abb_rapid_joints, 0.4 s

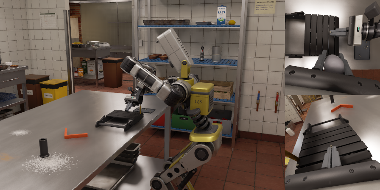R joints 74 47 -87 94 -44 42 -71, 472 -45 55, 4 89 -46, 100 -4 0, 2. L joints 125 10 -101 114 -86 74 -85, 371 -38 159, 42 -6 -90, -15 -99 0, 34. Torso joints 262. Base. Camera -442 1716 653, 40 -89 -24, -91 -41 -1
T_ROB_R: MoveAbsJ [74.1,47.1,-87.4,94.2,-44.0,42.2,-70.5], vmax, fine, tool0;
T_ROB_R: g_MoveTo 1.7;
T_ROB_L: MoveAbsJ [124.5,9.8,-101.4,113.8,-86.0,73.6,-85.3], vmax, fine, tool0;
T_ROB_L: g_MoveTo 34.4;
Set_torso [261.6];
Set_base [0.0,0.0,0.0];

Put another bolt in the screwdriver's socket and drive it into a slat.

T_ROB_R: MoveAbsJ [74.1,46.9,-87.7,93.9,-44.2,42.3,-70.4], vmax, fine, tool0;
T_ROB_R: g_MoveTo 0.0;
T_ROB_L: MoveAbsJ [124.0,9.6,-102.0,114.1,-86.8,72.9,-85.4], vmax, fine, tool0;
T_ROB_L: g_MoveTo 24.4;
